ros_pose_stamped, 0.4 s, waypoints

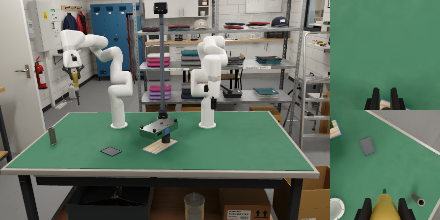R 351 -502 450, 32 19 -93, 54 -84 1, 35. L 402 344 270, 0 0 -100, 98 -18 0, 14. Camera 2058 201 797, -94 -9 -32, -8 100 -3
right_pose: {position: {x: 0.3506, y: -0.5016, z: 0.4503}, orientation: {x: -0.943, y: -0.274, z: -0.183, w: 0.050}}
right_gripper: {position: 0.0347}
left_pose: {position: {x: 0.4020, y: 0.3443, z: 0.2697}, orientation: {x: -0.768, y: -0.641, z: 0.001, w: 0.001}}
left_gripper: {position: 0.0143}

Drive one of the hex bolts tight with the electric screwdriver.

right_pose: {position: {x: 0.3356, y: -0.3591, z: 0.4796}, orientation: {x: -0.875, y: -0.446, z: -0.170, w: 0.083}}
right_gripper: {position: 0.0000}
left_pose: {position: {x: 0.4019, y: 0.3444, z: 0.2697}, orientation: {x: -0.768, y: -0.641, z: 0.001, w: 0.001}}
